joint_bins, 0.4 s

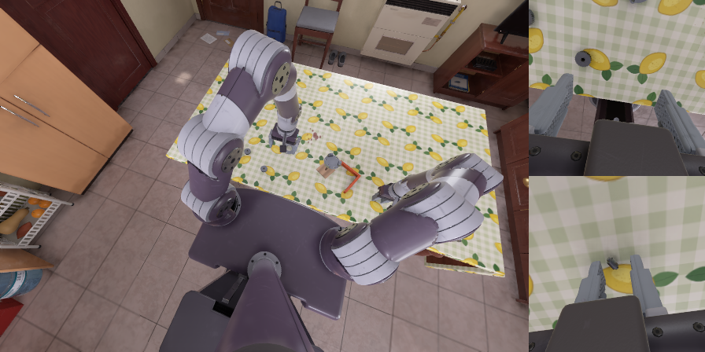R joints 36 58 33 70 0 19 -38, 394 -434 28, 0 0 -100, 3 -100 0, 31. L joints -17 25 28 102 0 25 17, 405 84 206, 0 0 -100, 0 -100 0, 94. Torso joints 788. Base. Camera -4 18 878, 35 13 -93, 35 -94 0

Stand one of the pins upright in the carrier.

123 129 127 127 127 129 53 56 128 128 128 128 128 128 128 255 128 128 128 128
